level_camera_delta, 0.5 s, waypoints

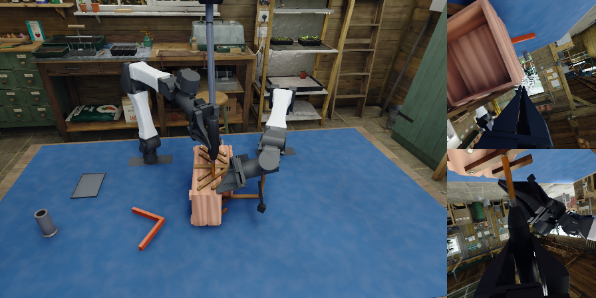R -20 449 704, 59 32 -74, 78 -1 62, 35. L 1 578 636, -95 30 -3, -14 -54 -83, 3. Camera 744, 1 55 83, 100 -2 0

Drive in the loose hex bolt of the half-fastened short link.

R501475499500500500490 L501499500500500500501
